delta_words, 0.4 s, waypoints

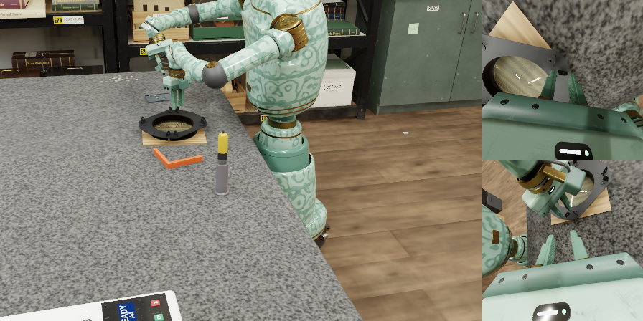R -267 808 2265, 37 67 -64, -93 25 -27, 30. L -218 906 2148, 0 100 1, 66 -1 75, 24. Base. Camera 975, 2 47 88, 100 -4 0

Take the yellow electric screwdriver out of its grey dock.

R right 0 L right 12 up 47 near 29 ccw 1 open 22
